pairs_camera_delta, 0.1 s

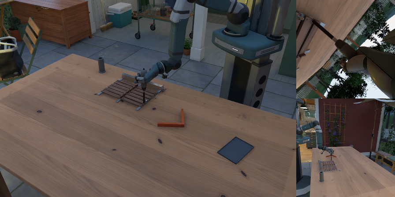R -81 -112 1454, -96 -2 27, -22 62 -75, 0, tips 36 63 103, 20 36 69, 5 35 70. Base. Camera 880, -1 -83 -55

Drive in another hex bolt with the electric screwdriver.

position x=-1 y=-2 z=+4 rotation rx=+0.3 ry=-0.1 rz=+0.2 thumb thumb_x=-1 thumb_y=+3 thumb_z=-1 index index_x=+0 index_y=+9 index_z=-11 middle middle_x=+0 middle_y=+9 middle_z=-14 | base forward=+0 left=+0 turn_left=+0.0
